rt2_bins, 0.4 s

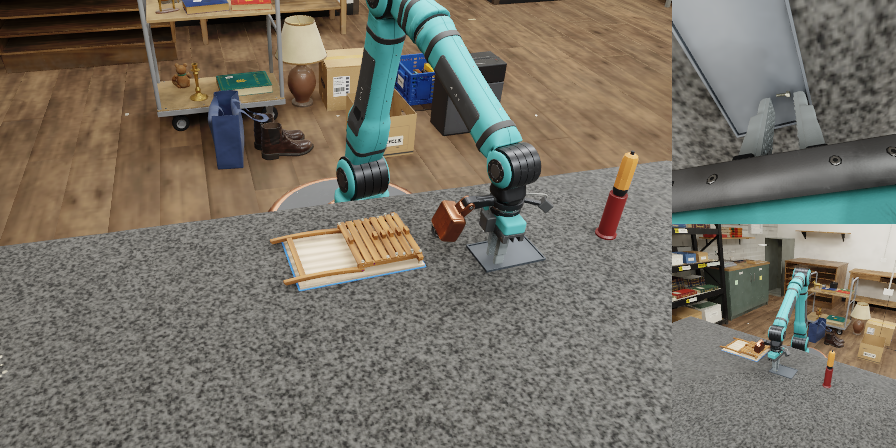R 686 -76 24, 0 0 -100, 95 -32 0, 21. Base. Camera 1378 -928 855, -69 43 -58, 53 85 0

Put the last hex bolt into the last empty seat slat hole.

0 128 128 123 128 128 128 206 128 128 128
